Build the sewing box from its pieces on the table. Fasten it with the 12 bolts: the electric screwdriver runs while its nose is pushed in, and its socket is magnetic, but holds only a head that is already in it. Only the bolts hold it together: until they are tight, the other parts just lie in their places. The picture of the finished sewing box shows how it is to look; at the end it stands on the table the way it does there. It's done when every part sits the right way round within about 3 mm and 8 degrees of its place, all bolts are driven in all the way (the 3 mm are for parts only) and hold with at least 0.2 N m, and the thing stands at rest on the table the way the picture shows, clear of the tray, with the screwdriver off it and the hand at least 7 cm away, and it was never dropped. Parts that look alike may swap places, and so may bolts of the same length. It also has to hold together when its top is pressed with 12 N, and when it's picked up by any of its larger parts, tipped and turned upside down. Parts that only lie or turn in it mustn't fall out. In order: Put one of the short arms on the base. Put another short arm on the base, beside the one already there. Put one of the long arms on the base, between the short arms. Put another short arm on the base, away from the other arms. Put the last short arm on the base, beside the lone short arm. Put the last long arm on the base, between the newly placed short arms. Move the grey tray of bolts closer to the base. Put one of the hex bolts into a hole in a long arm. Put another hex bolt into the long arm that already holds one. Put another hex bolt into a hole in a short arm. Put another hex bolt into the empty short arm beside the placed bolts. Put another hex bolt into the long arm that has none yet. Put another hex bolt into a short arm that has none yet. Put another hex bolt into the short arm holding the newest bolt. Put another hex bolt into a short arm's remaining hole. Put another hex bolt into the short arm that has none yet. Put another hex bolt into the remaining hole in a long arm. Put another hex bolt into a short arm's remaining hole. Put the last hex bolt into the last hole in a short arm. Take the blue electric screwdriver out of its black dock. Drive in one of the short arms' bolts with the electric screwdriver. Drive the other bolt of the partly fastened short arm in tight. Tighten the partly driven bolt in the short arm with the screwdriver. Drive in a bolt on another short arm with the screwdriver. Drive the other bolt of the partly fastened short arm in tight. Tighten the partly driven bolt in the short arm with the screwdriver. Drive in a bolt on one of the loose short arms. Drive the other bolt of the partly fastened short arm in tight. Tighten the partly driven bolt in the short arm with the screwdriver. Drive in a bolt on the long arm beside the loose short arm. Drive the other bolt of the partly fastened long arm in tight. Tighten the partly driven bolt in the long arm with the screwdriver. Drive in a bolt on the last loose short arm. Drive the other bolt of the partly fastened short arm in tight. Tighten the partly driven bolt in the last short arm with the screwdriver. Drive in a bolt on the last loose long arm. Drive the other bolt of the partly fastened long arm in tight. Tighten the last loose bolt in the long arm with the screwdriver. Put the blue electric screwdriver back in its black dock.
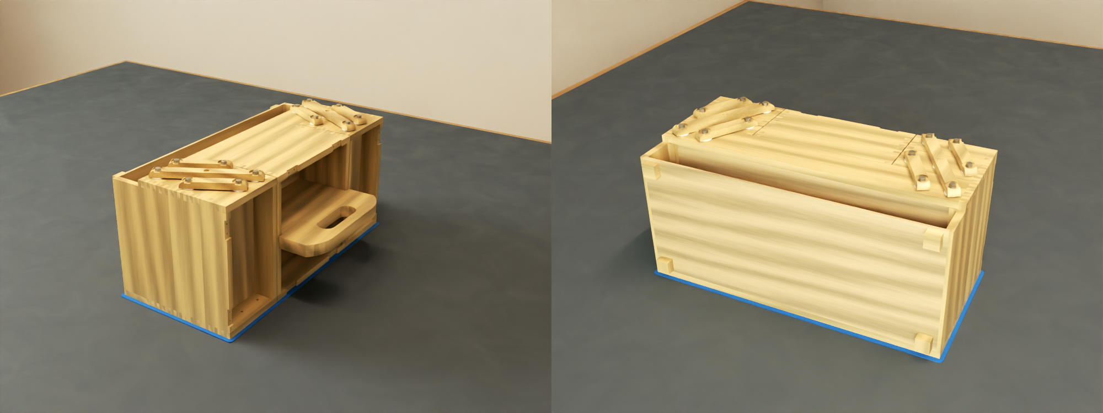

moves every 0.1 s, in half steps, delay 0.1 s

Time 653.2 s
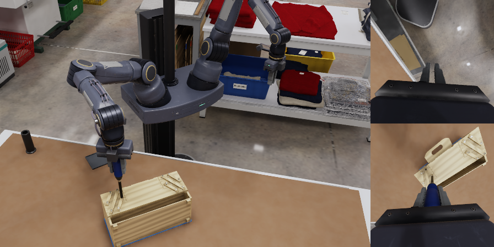C539 R445725463500600501600500490030e407669532 L602722607499600500567501574011e563622661

hold
hold
R500500502
R500500500
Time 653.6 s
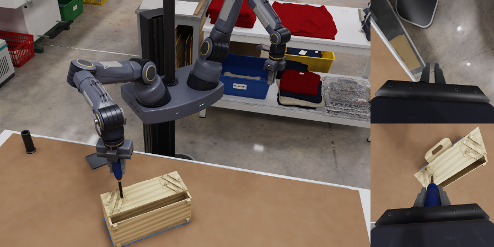C539 R445725463500600501600500490030e407669532 L602722607499600500567501574011e563622661

hold
R500500500
R500500500
hold
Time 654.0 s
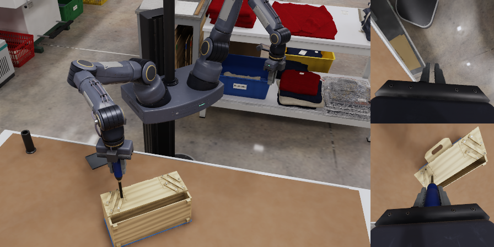C539 R445725463500600501600500491030e407669531 L602722607499600500567501574011e563622661

hold
hold
hold
hold
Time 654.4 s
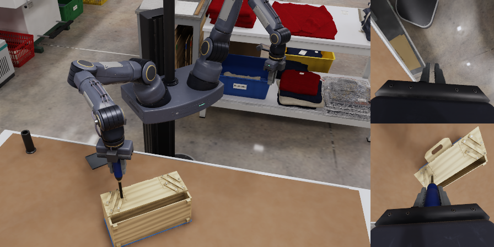C539 R445725463500600501600500491030e407669531 L602722607499600500567501574011e563622661

hold
hold
R499500504
hold
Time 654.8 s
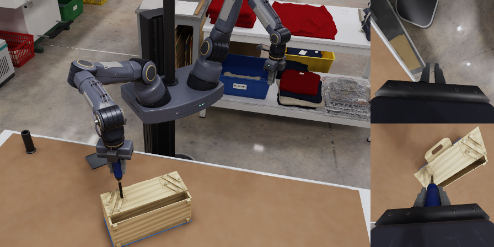C539 R445725463500600501600500491030e407669531 L602722607499600500567501574011e563622661

hold
R502500502
hold
hold
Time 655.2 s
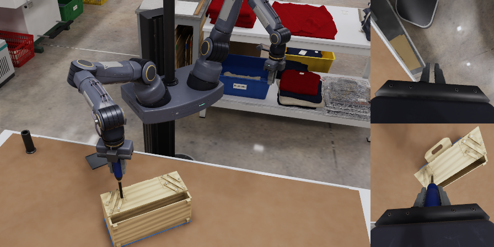C539 R445725463500600501600500490030e407669531 L602722607499600500567501574011e563622661

R501500504
hold
R499500506
R497500504
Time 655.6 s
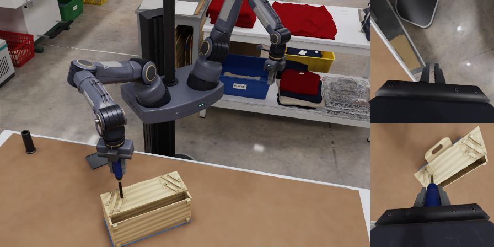C539 R445725463500600500600500490030e407669532 L602722607499600500567501574011e563622661

R498500502
hold
R500500500
R502500500
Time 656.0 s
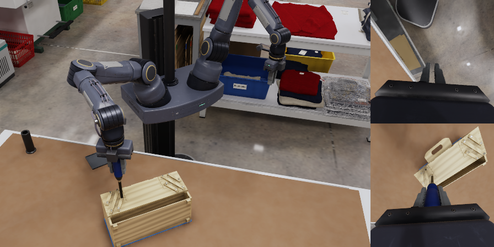C539 R445725463500600501600500490030e407669531 L602722607499600500567501574011e563622661

R502500500
R502500502
R502500502
R501500504
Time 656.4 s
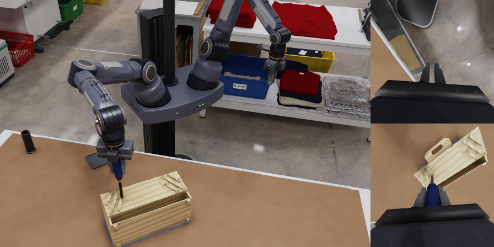C539 R445725463500600501600500490030e407669531 L602722607499600500567501574011e563622661

R501500506
R499500506
R497500504
R496500501
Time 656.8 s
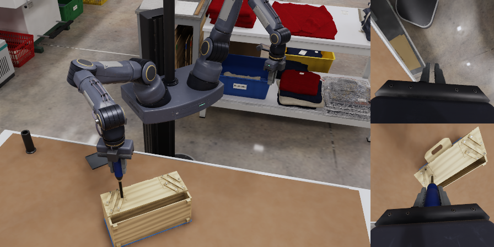C539 R445725463500600500600500491030e407669532 L602722607499600500567501574011e563622661

R496500501
R496500501
hold
hold
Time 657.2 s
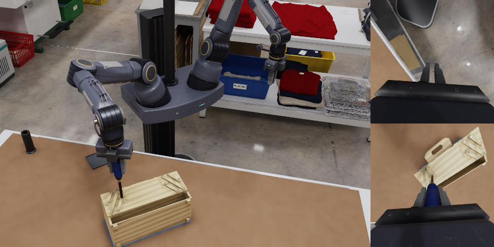C539 R445725463501600501600499491030e407669532 L602722607499600500567501574011e563622661

hold
hold
R502500502
R504500501
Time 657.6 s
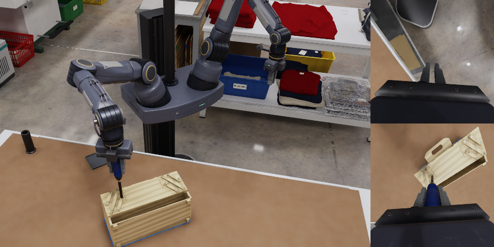C539 R445725463501600501600499490030e407669532 L602722607499600500567501574011e563622661

hold
R502500502
hold
R498500502
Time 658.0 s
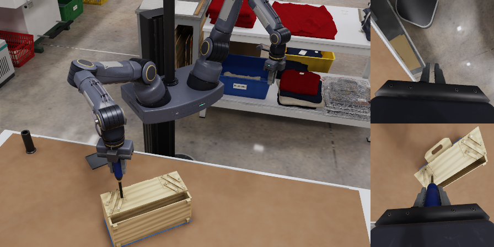C539 R445725463500600501600500490030e407669531 L602722607499600500567501574011e563622661

hold
R498500500
hold
R500498500
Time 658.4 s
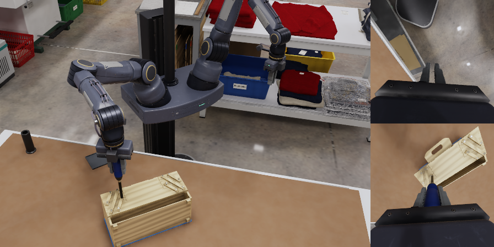C539 R445725463500600501600500491030e407669531 L602722607499600500567501574011e563622661

R502498502
hold
R501498504
R501498506
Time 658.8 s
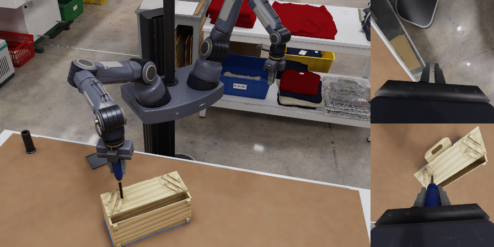C539 R445725463500600501600500490030e407669531 L602722607499600500567501574011e563622661

hold
R499498504
R496498501
hold
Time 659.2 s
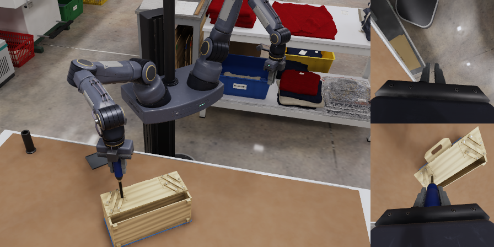C539 R445725463501600501600500491030e407669532 L602722607499600500567501574011e563622661

R496498499
hold
R502498500
R504496501
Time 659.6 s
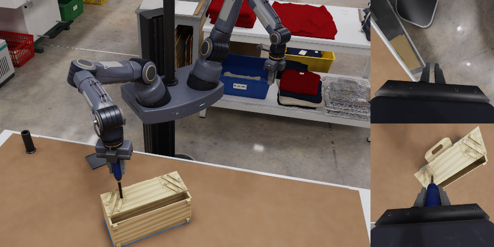C539 R444725463501600501600499491030e407669532 L602722607499600500567501574011e563622661

R506496503
R505498505
hold
hold
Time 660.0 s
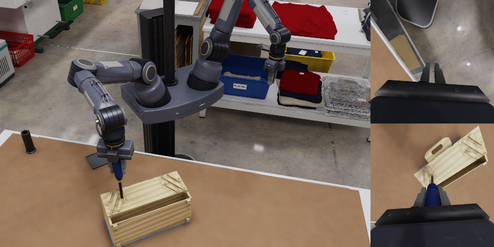C539 R445725463500600500600500490030e408668531 L602722607499600500567501574011e563622661

hold
hold
hold
R502500502
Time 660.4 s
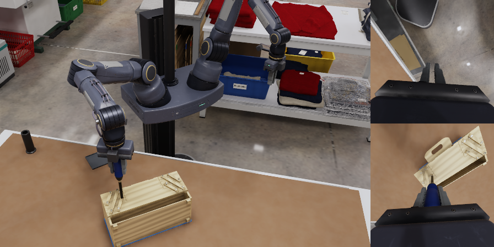C539 R445725463500600501600500490030e408669531 L602722607499600500567501574011e563622661

R500504502
R498508502
R498510502
hold
